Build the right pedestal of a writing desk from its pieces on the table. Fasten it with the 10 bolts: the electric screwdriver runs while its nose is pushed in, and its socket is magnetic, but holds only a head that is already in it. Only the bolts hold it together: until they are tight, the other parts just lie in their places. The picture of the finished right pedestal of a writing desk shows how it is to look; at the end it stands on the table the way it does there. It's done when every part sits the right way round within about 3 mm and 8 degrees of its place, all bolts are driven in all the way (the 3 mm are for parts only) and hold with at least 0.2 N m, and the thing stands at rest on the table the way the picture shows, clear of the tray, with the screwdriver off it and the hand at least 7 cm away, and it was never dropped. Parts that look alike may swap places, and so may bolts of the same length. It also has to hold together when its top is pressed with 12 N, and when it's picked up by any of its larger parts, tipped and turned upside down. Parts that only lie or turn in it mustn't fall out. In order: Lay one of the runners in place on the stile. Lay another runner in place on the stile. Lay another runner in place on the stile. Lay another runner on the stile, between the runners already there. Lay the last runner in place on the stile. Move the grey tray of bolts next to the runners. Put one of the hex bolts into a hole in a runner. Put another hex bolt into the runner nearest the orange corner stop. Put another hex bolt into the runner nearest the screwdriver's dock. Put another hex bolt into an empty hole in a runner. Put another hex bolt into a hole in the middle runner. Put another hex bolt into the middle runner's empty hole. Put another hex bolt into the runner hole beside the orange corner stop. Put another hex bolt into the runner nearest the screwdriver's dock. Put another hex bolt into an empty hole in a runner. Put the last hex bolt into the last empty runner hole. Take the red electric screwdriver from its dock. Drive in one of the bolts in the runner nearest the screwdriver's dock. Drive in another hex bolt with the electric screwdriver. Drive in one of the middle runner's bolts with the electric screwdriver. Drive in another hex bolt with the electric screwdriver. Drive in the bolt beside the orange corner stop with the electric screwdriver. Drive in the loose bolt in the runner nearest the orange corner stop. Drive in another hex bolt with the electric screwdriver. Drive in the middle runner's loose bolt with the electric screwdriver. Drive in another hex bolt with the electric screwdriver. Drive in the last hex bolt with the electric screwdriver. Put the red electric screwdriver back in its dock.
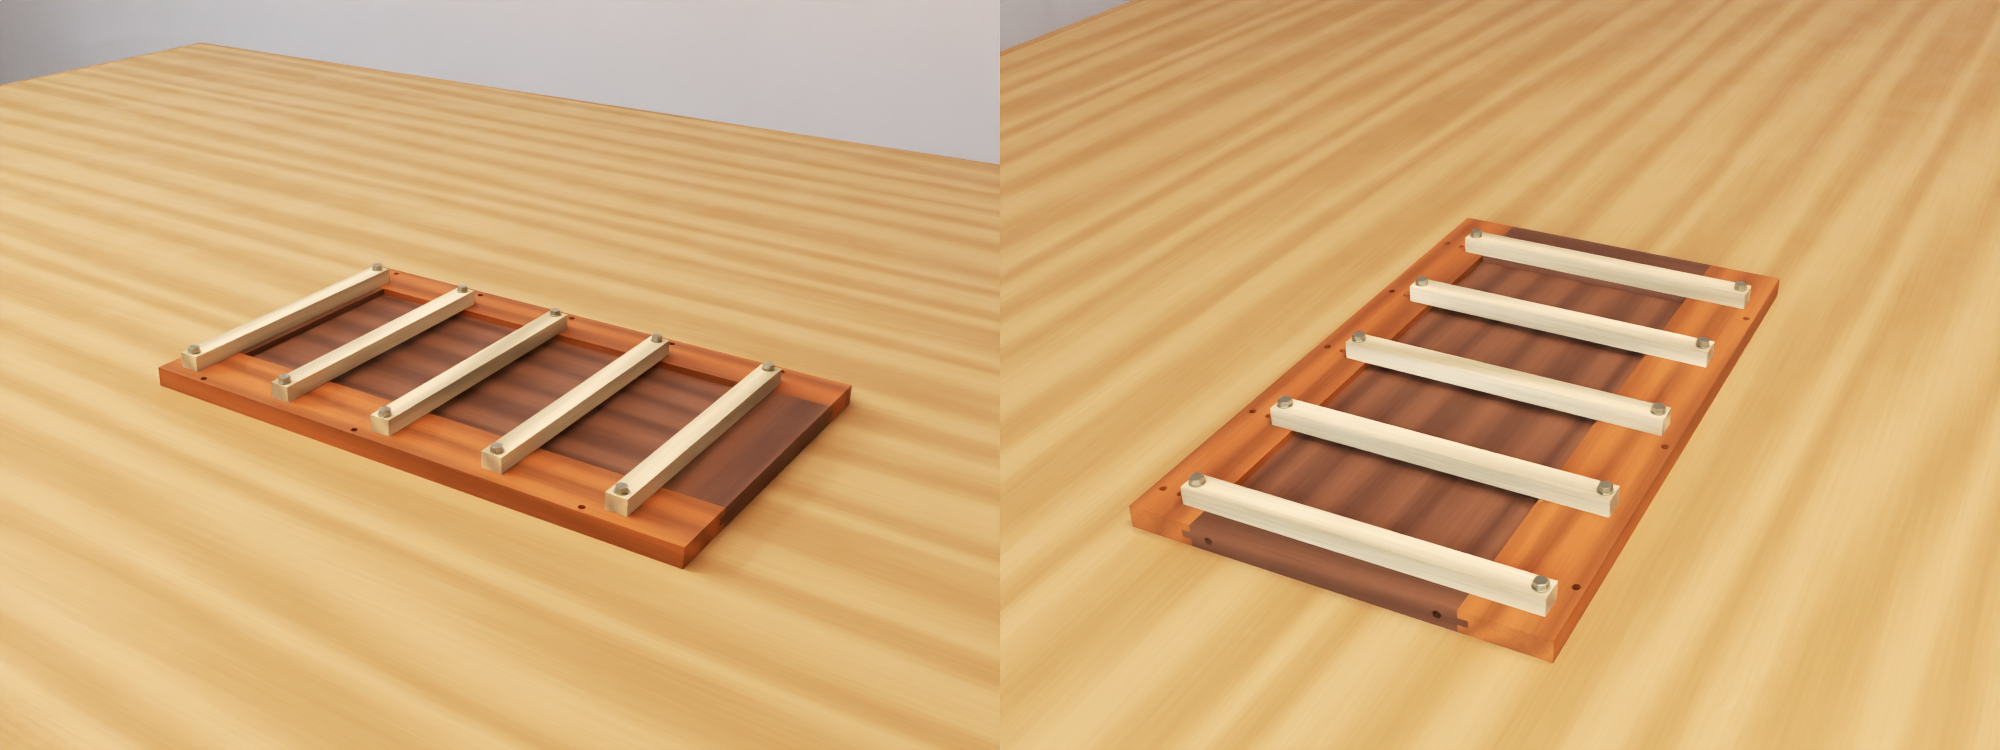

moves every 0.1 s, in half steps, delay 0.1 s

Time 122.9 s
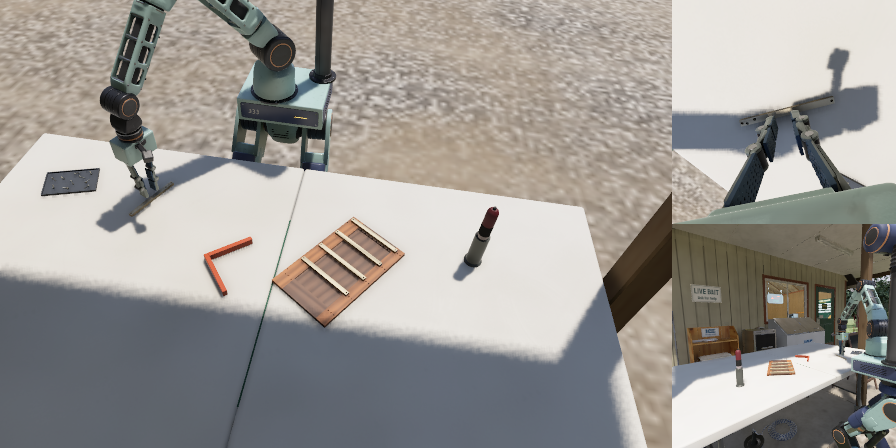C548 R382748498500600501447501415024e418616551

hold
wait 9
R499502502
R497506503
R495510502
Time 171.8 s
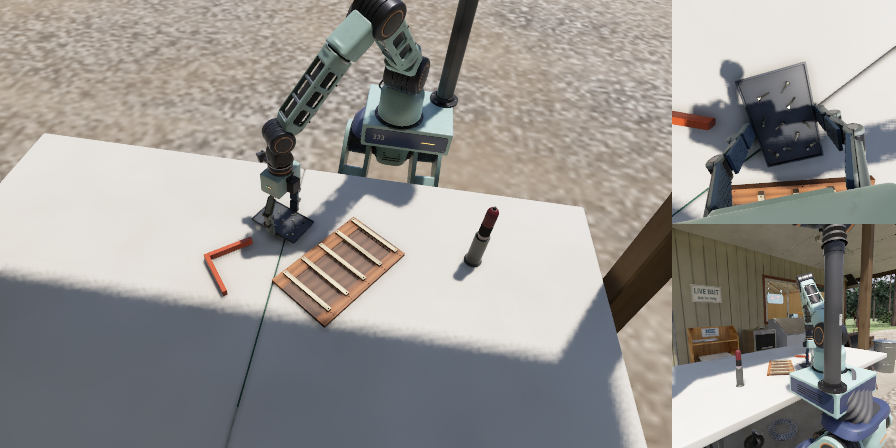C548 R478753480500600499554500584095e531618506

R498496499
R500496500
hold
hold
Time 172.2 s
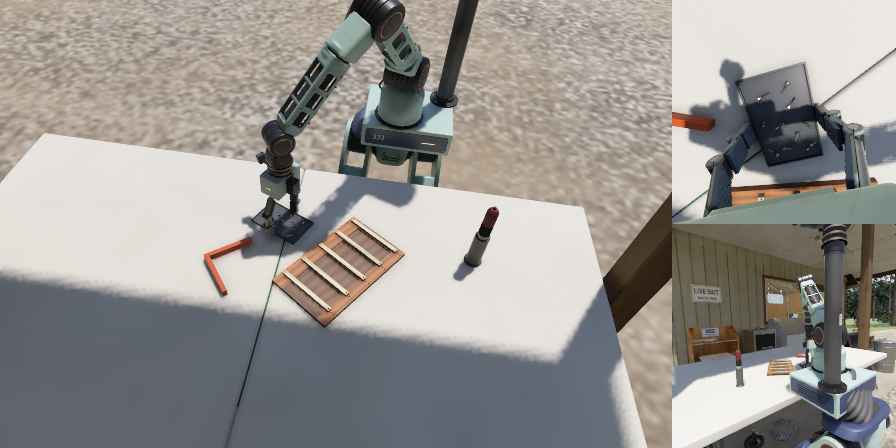C548 R478753480500600499554501584095e531619506

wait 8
R500498500
R500500500
hold
R500502500500500500516
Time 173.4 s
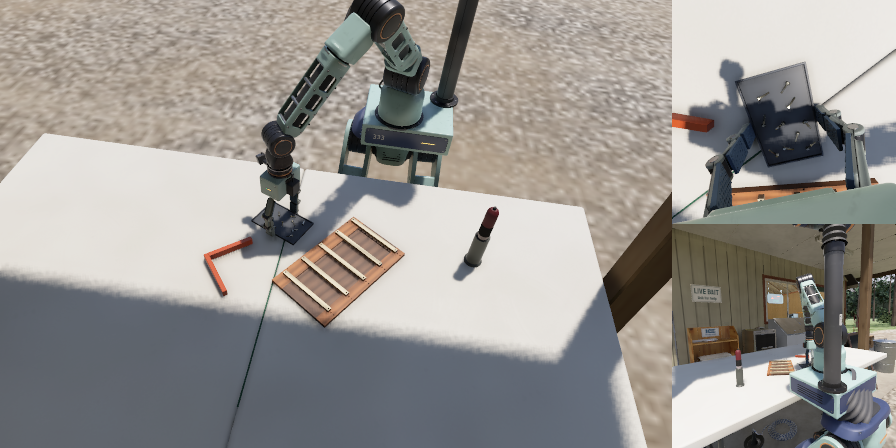C548 R478754480500600499554500584095e531619505

hold
hold
hold
hold
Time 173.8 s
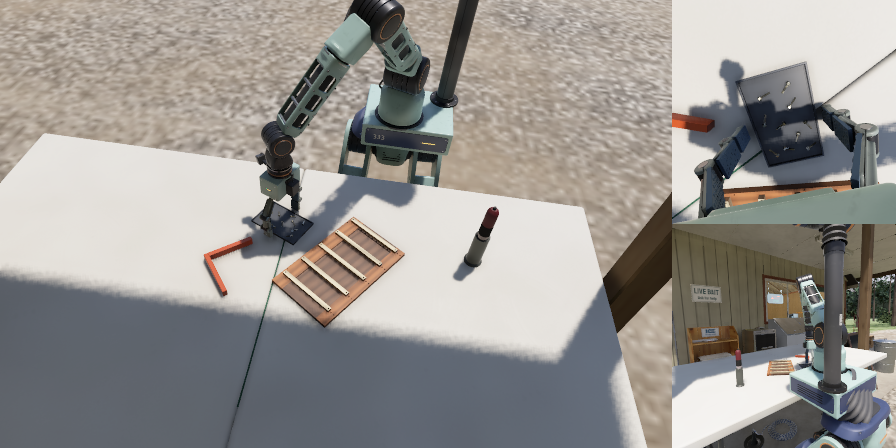C548 R477754480500600499554500584112e531619505

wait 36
R500498500
R500492500
R500484500
R500470500
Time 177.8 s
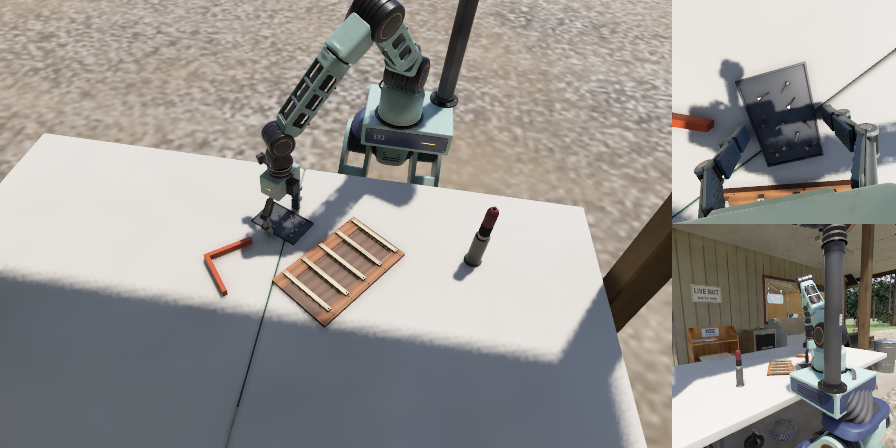C548 R478753480501600499554500584112e531619506

R499458497501502503500
R497456497505506508500
R496464494512512518460
R494478489522522526460
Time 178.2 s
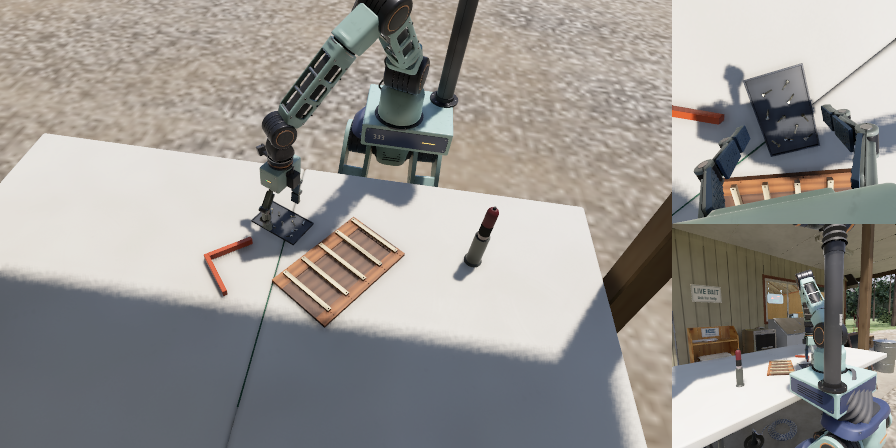C548 R477745479498600501556501583112e536615508

R489488485530528533460
R484496481537532538460
R483500483539532537460
R487506484535528531460
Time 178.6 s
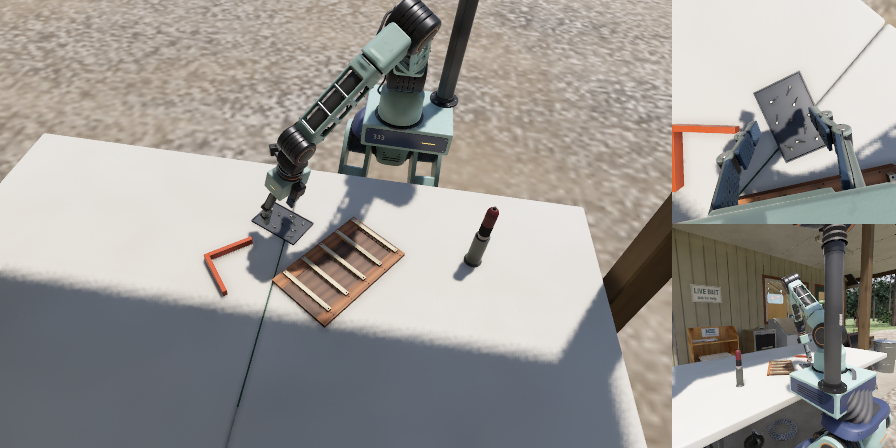C548 R475742477478595523571499570071e551623494

R490512487529522524460
R494520493519514516470
R497528497510506508500
R498526499503502503500
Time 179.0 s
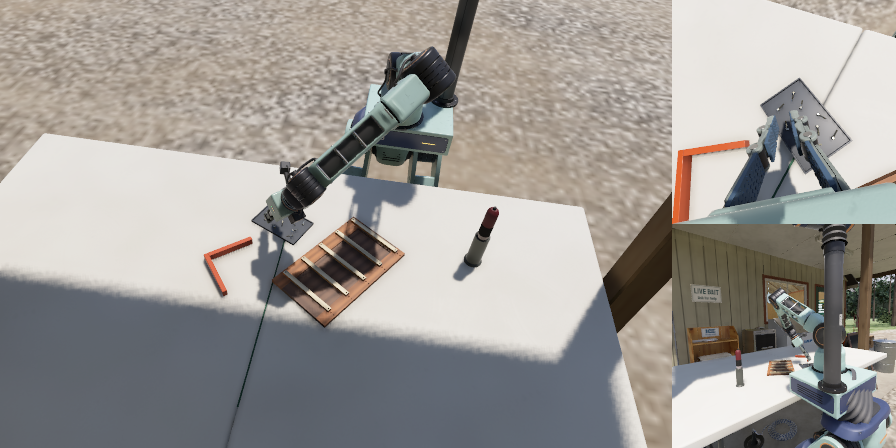C548 R474744474468583547582499557014e559641480

R498524499
R499516497
R500510500
R500506500
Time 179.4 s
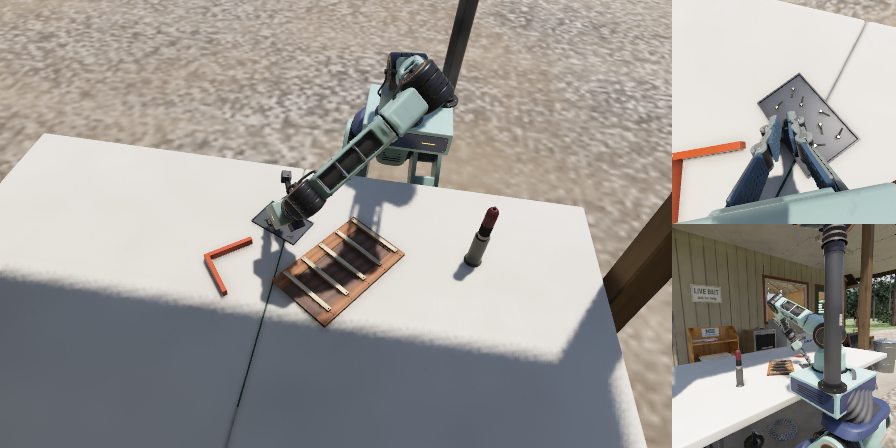C548 R473749473468581548583500556013e558646477

hold
hold
hold
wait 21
R502504501
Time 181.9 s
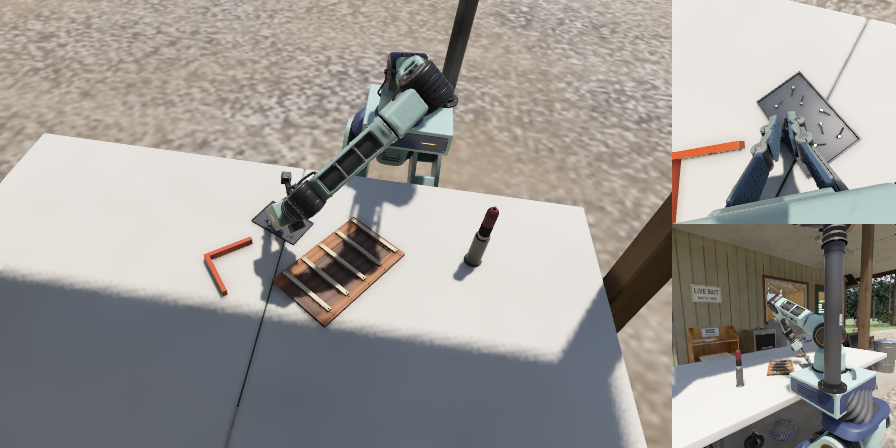C548 R473749473467581548583500556013e558646477

R502508501
R500508500
R498506499500500500496
hold
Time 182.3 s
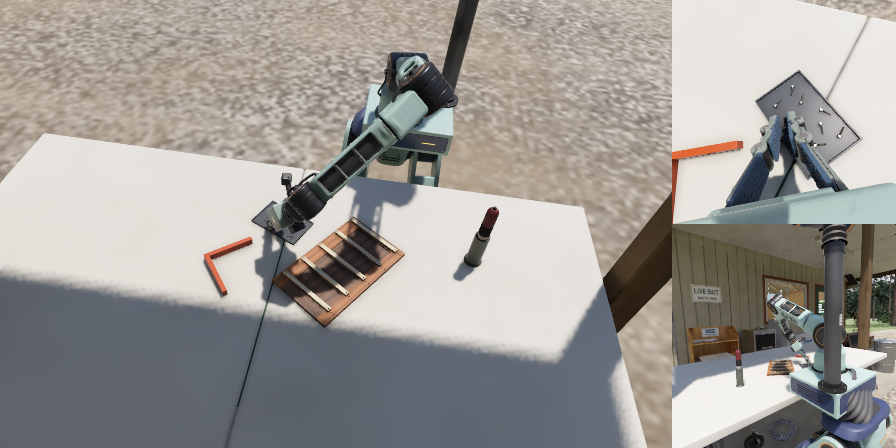C548 R473750473467581548583500556012e558646477

R499506502
hold
hold
hold
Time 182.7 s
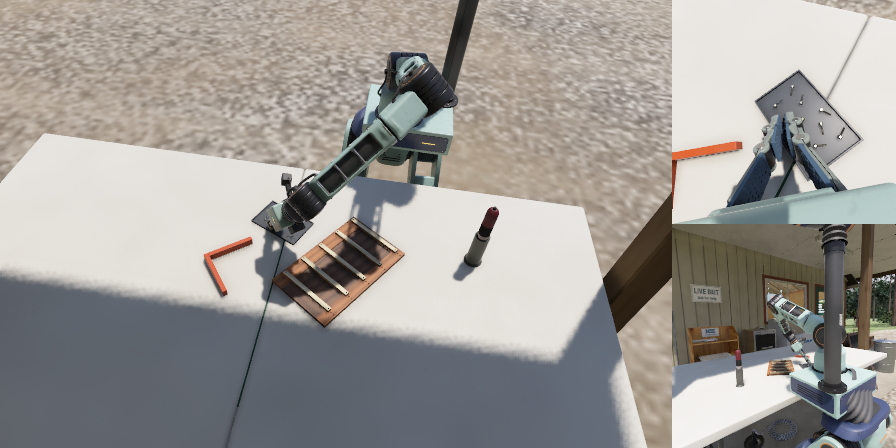C548 R473751474467581548583500556007e558647477

hold
R500500500500500500503
R500500500500500500503
R498502499500500500496
hold
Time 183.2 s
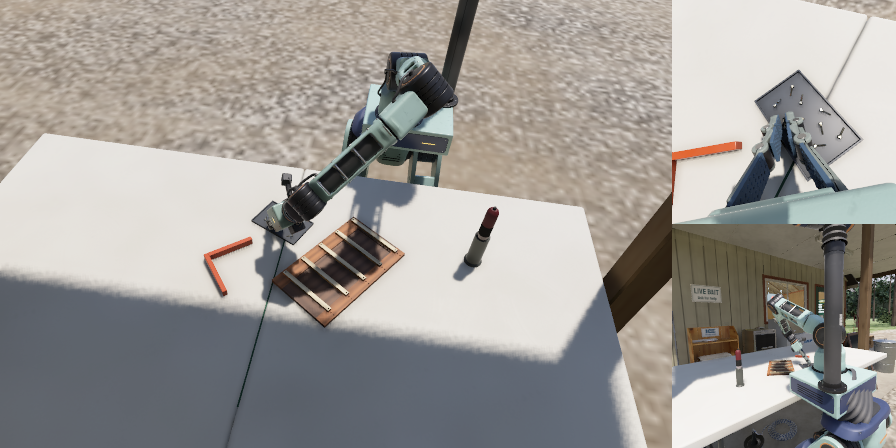C548 R474751474467581548583500556010e558647477

hold
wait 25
R500498500
R500492500
R500480500
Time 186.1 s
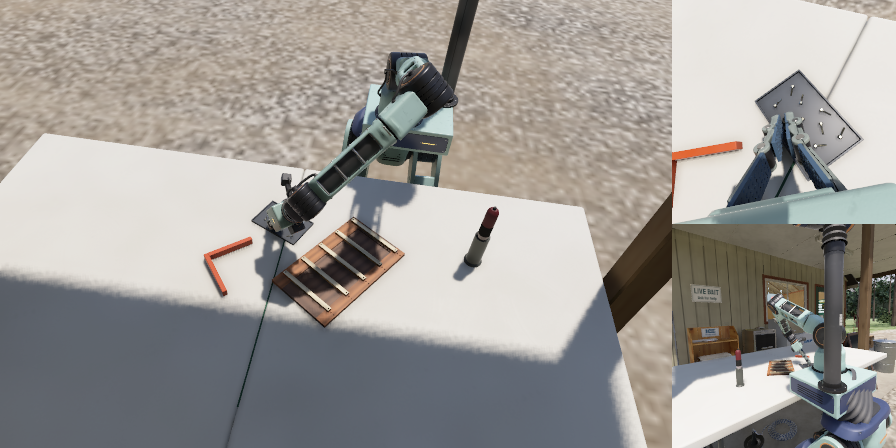C548 R473751474467581548583500556006e558647477

R502468501498500499500
R506464500493496495500
R515468499488490491500
R525476497479484483500
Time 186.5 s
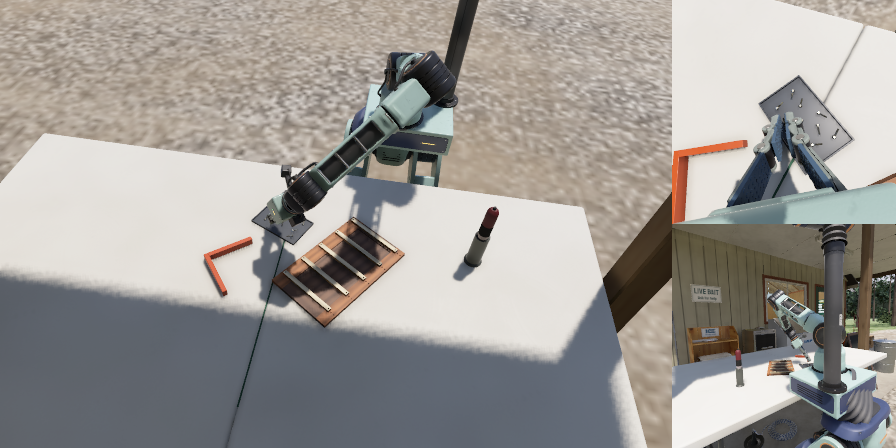C548 R474744474468584544581500558006e559641480

R534486494471480476500
R541494494465476469500
R546500492464474467500
R546500492465472463500
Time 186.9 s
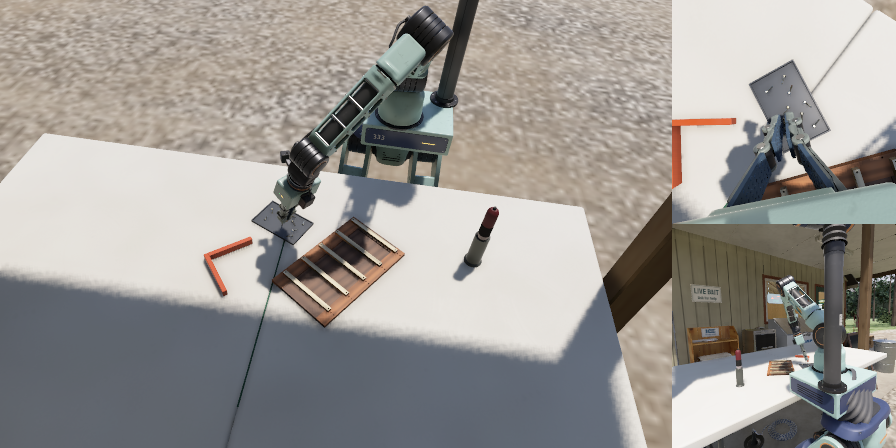C548 R482742473480596520571500571006e555624492

R548498493468472462500
R547498495468474460500
R547498495471474459500
R547500495472472455500
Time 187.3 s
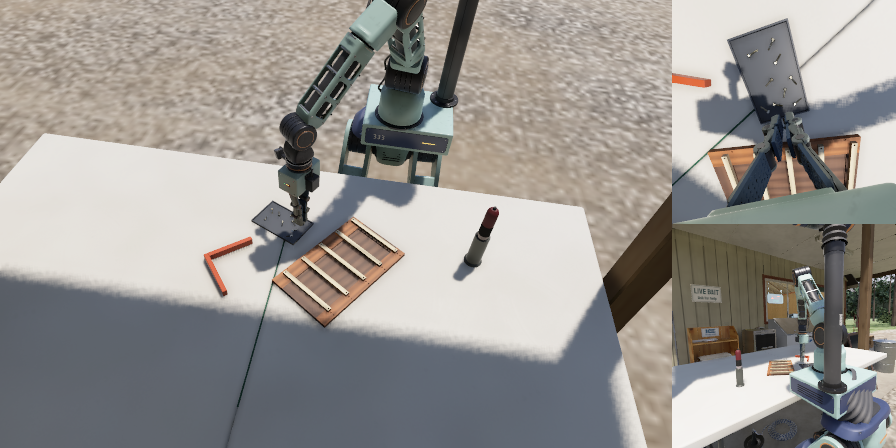C548 R492742471506600495555501584006e542613508

R550500494473472453500
R550500494476472450500
R549498495479472449500
R545502496481472450500
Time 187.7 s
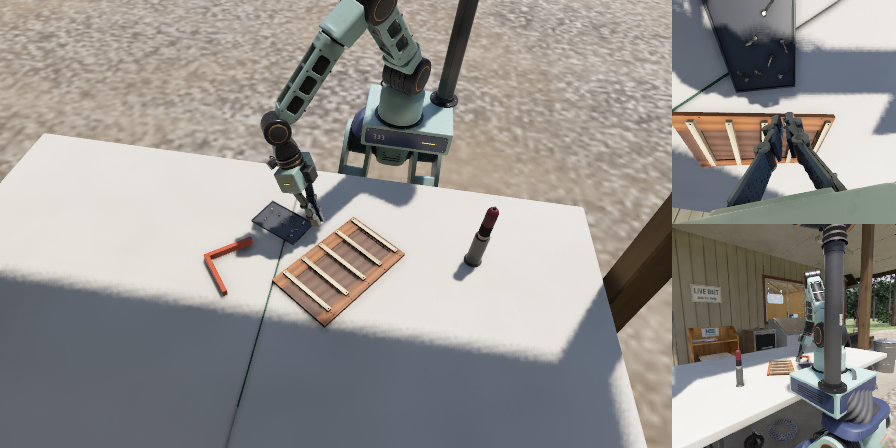C548 R502742470540590483536502593006e527615514

R541504499484476453500
R533510498488480463500
R522516498495486474500
R515522499498492484500
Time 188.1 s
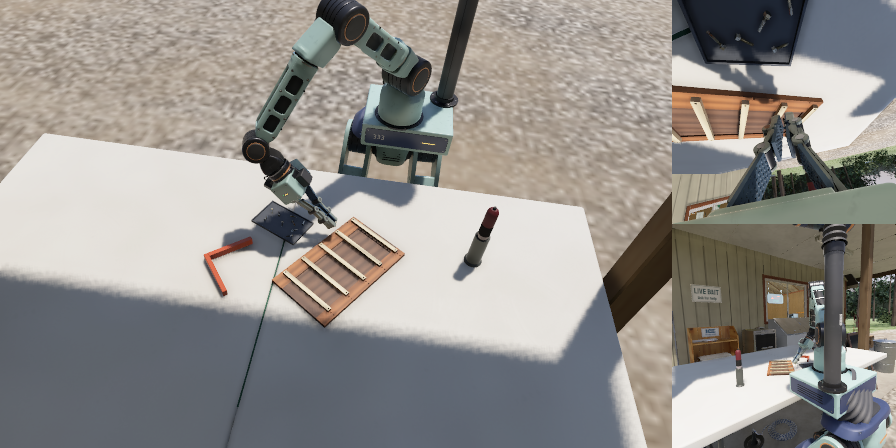C548 R510744469568572484520503598006e513626512

R506524500
R501518503
R501512503
hold
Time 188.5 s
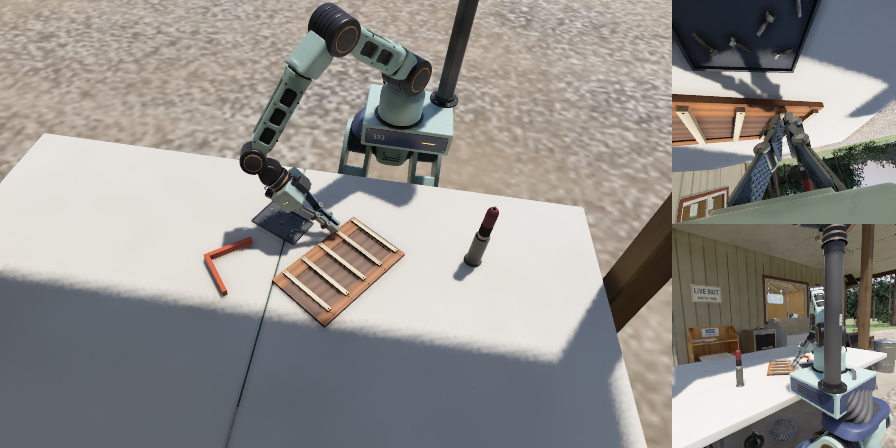C548 R511748470571568485518502598006e508632510

hold
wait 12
R500502500
R498504499
R497506501
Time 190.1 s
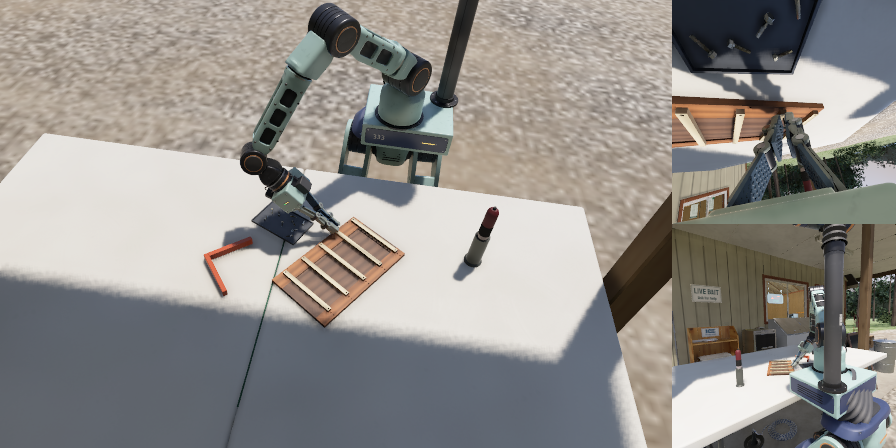C548 R511748470571569485518502598006e508632510

hold
R500504500
R500506500
R500506500
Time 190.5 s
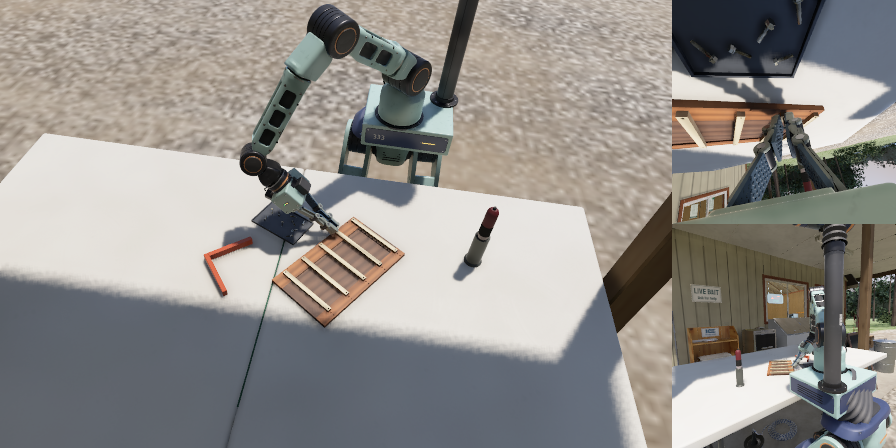C548 R511749470571568485518503598006e508633510

hold
hold
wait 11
R500500500500500500505
hold
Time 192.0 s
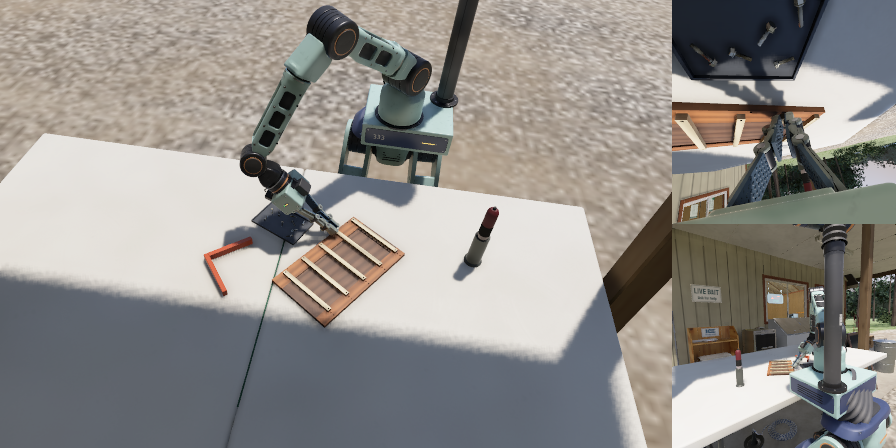C548 R511750470571568485518502598006e508633509

hold
hold
hold
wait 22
R500496500
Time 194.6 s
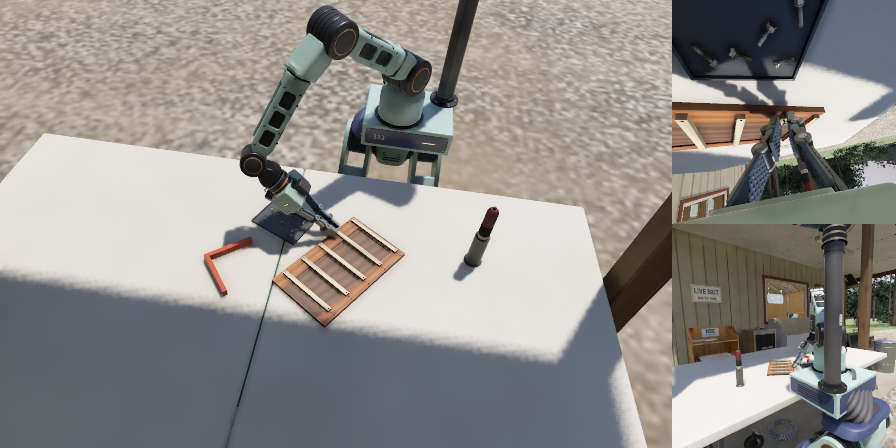C548 R511750470571568485518502598012e508633509

R500490500
R497482501500498500500
R491474501501494503500
R476470501500484504500
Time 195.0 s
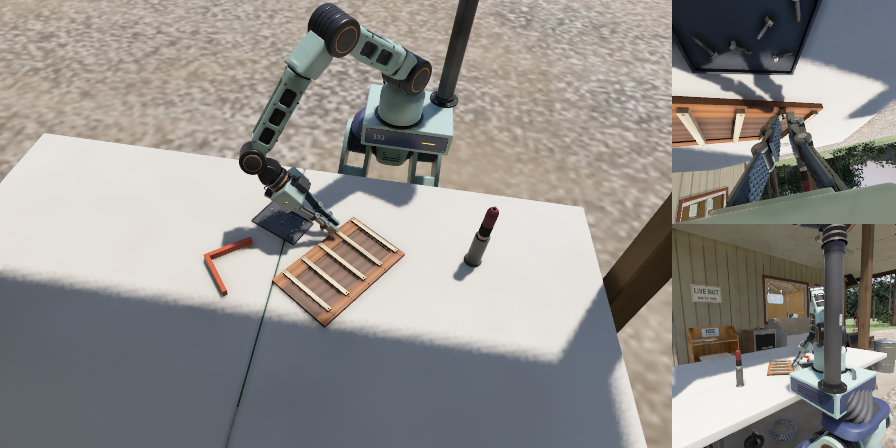C548 R510747470571569486517502598012e508632510

R459474501501470509500
R438488504501456513504
R422496502501444515500
R418504502501442515500
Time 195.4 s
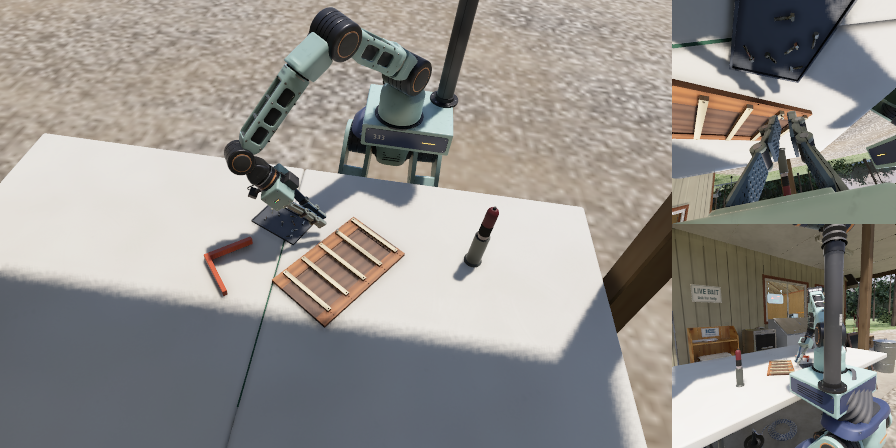C548 R499743470567574504492502600016e509633508

R426510502499448514500
R446516501496462511497
R468522500497476507500
R485526501499488504500
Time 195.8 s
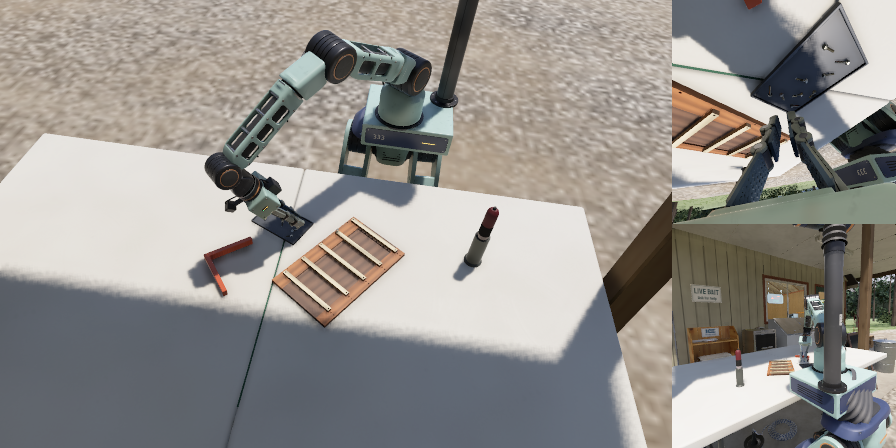C548 R485745470555580523459502591012e507643501

R496526500
R500522500
R501514498500500500500
R501506498
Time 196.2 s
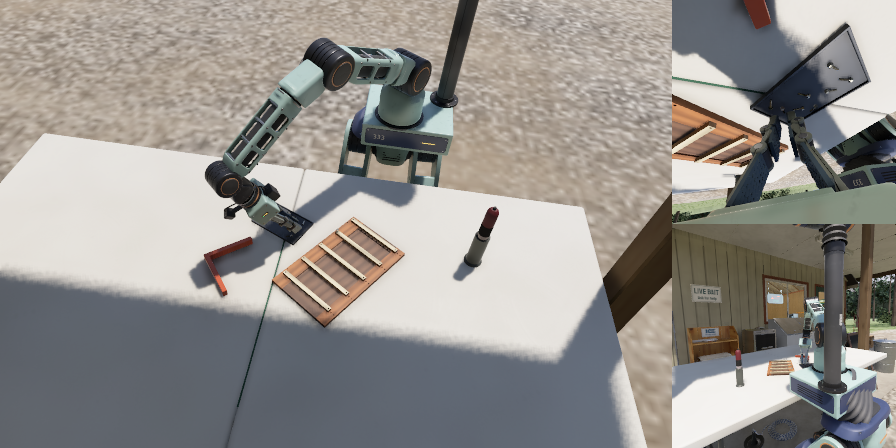C548 R484750470554581525456502590013e506647500

hold
hold
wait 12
R499502502
hold
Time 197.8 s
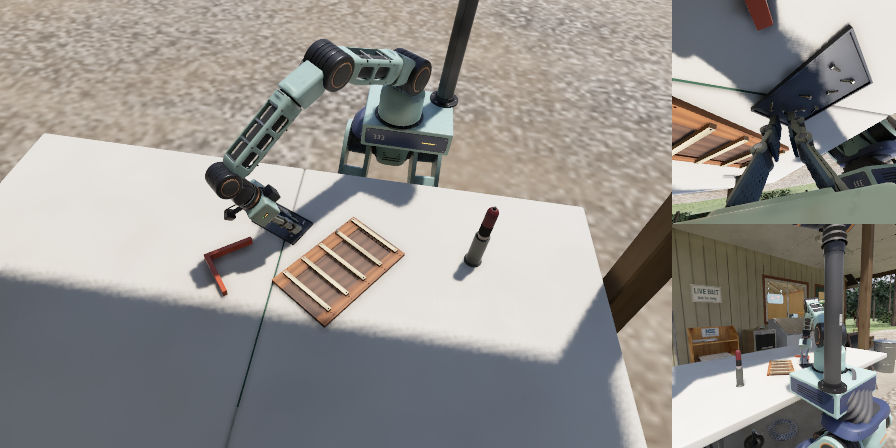C548 R484750470553581525456501590012e506647499

R499504504
R497508503
R497510503
R499508502
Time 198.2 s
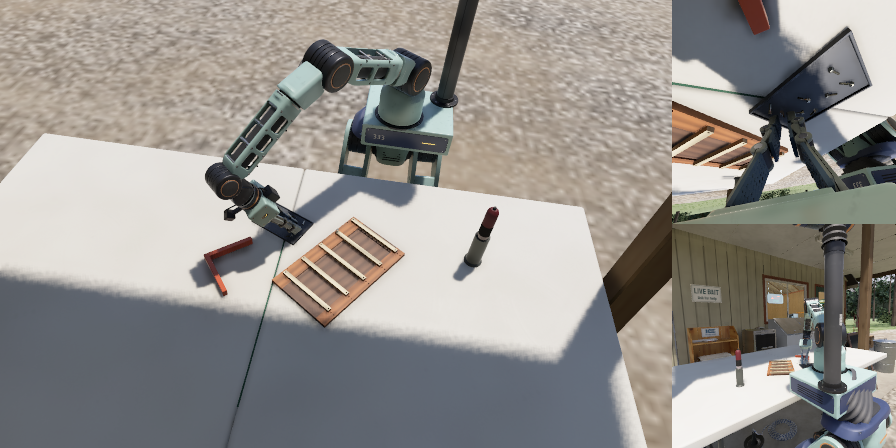C548 R483752471553581525456501590013e505648500

R502504501500500500497
hold
hold
hold
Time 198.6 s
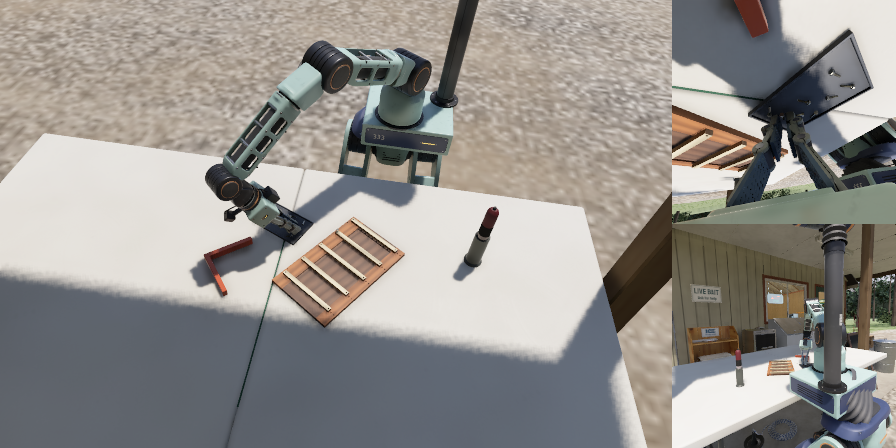C548 R484752471554581525456501590009e505648499

R500500500500500500497
hold
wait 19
R500498500
R500494500
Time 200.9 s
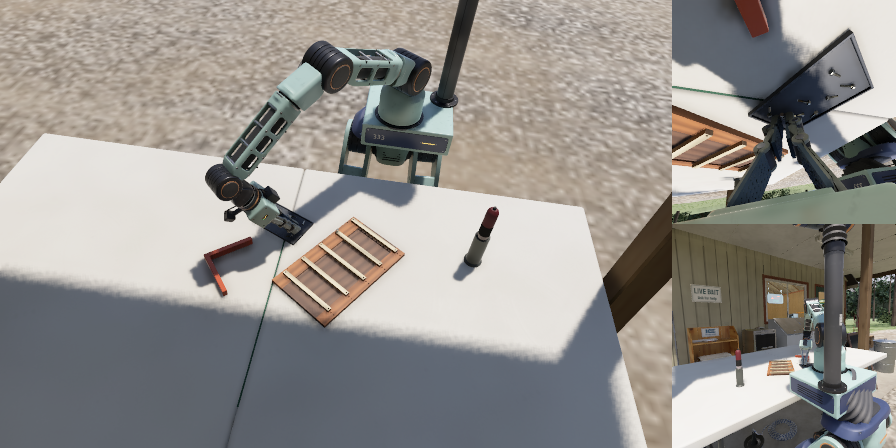C548 R484752471554581525456501590006e505648499

R500482500
R501470498499500502500
R505464491497502507500
R511466476495504513500
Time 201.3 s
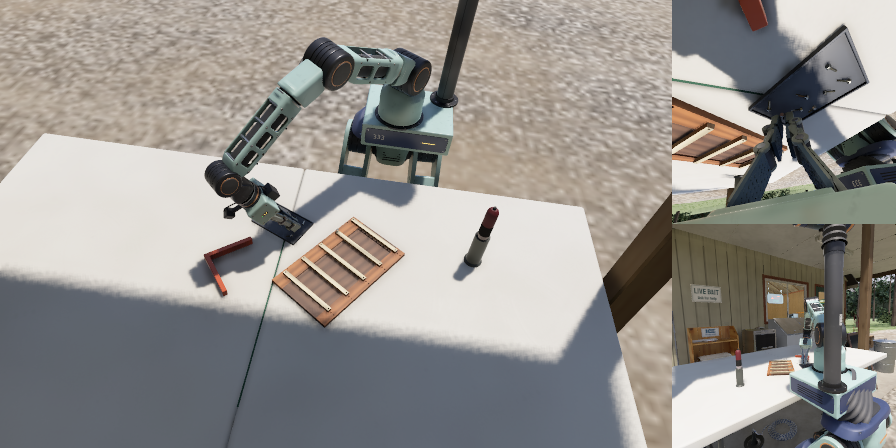C548 R484749471553581525456501590006e506646500

R520474459491506524500
R528484438486508535500
R534490423483510545500
R535496415480512550500
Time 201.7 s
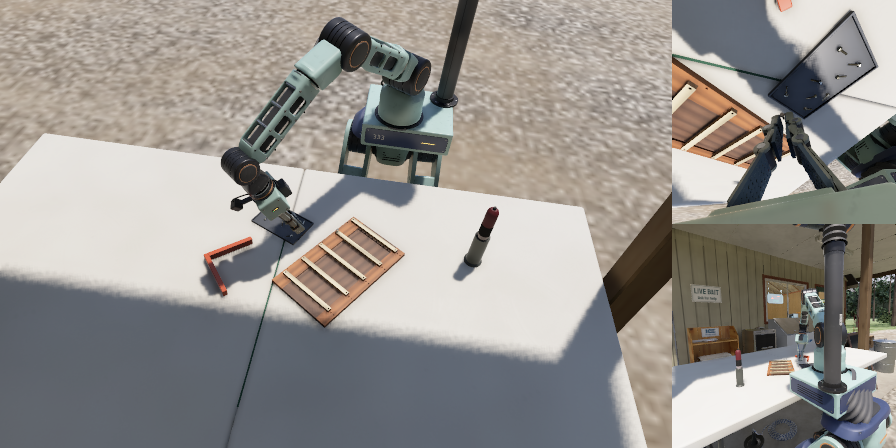C548 R488743462539591517460501591006e517633501

R537498416482512551500
R538498418484512552500
R536500418484512552500
R533502421487512551500
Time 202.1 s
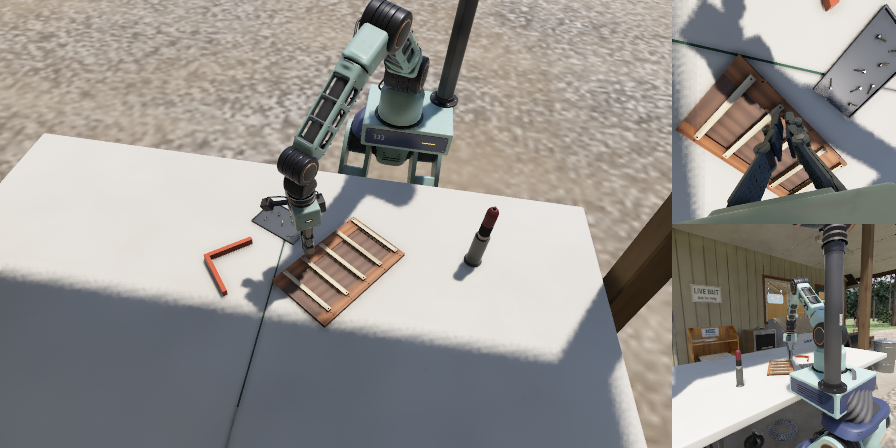C548 R496742444504600502468499595006e538622499

R532502422488512549500
R533502425489512550500
R532500429490512548500
R533500427492510548500
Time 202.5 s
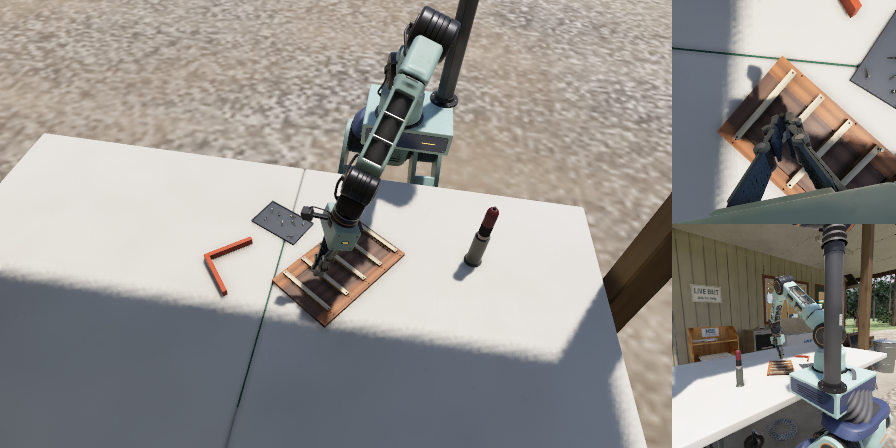C548 R503742428468595494478498597006e563624491

R531500431493510547500
R530502434493510545500
R525508446494508538500
R518516464498506527500
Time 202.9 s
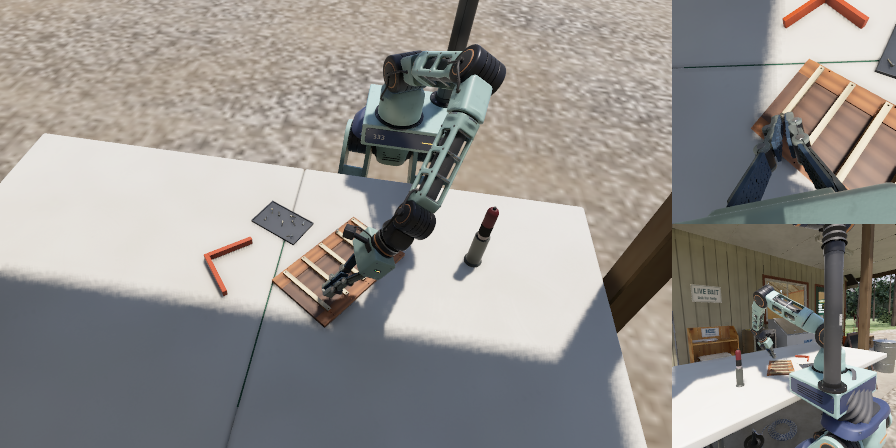C548 R511742413439579493486498599006e588642483

R509520482499502514500
R505522493500500506500
R503518499
R500512500
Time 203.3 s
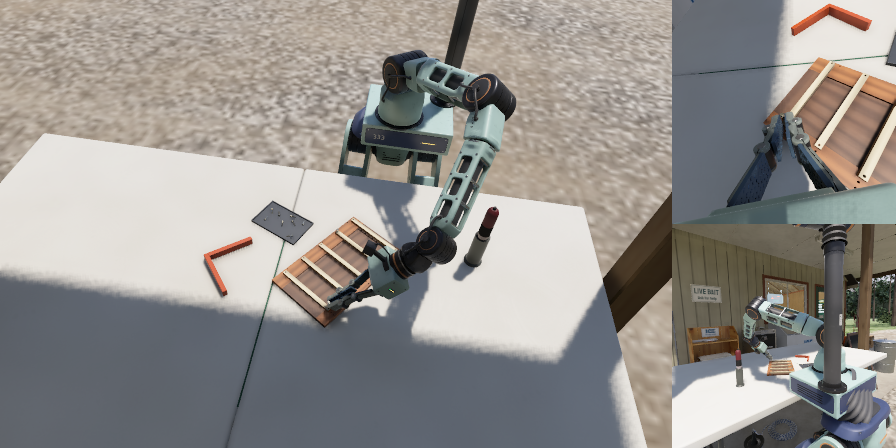C548 R514746408429570494489498599006e596654480

R499506502
R499502502
hold
hold
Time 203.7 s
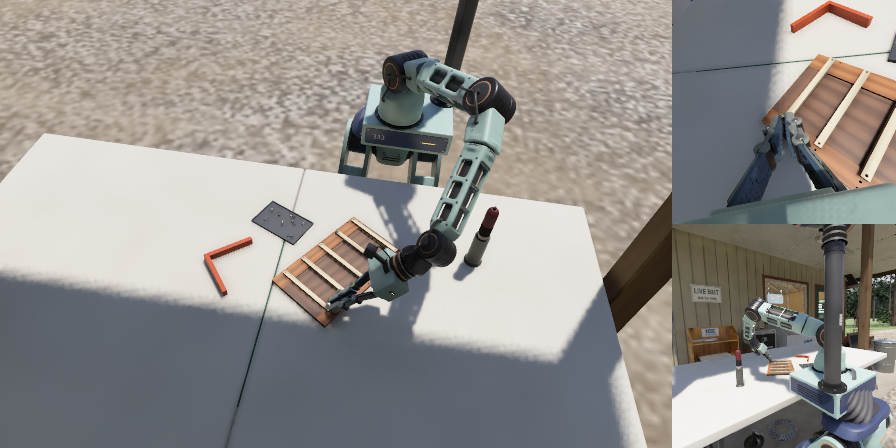C548 R514747408429570494489498599006e596656480

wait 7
R500502500
R500504500
R500506500
R500506500
R500506500
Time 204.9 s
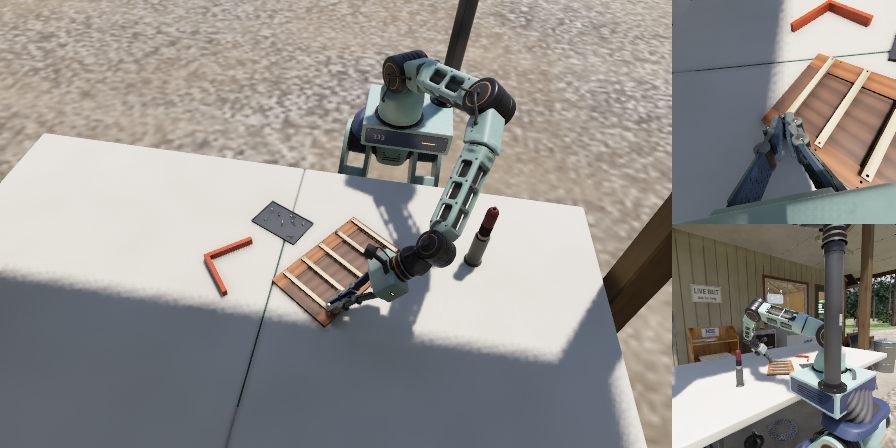C548 R514748408429570494489498599006e596656480

R502506501
hold
hold
hold
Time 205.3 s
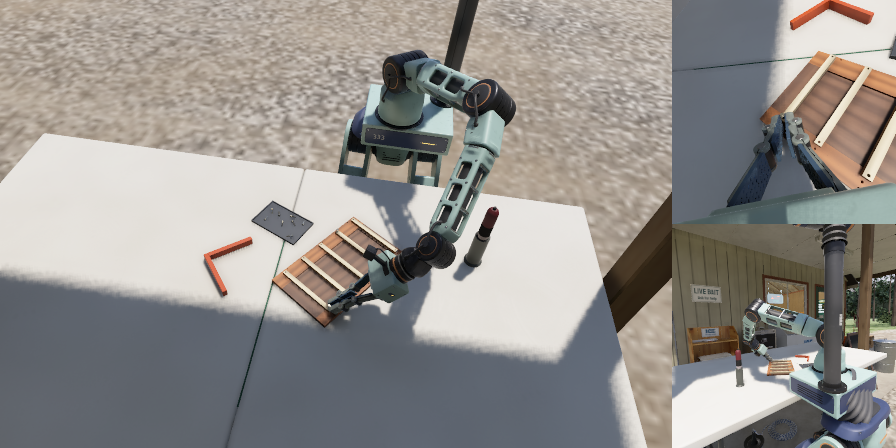C548 R514749408429570494489498599006e596657480

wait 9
R498500499500500500505
hold
R500500500
hold
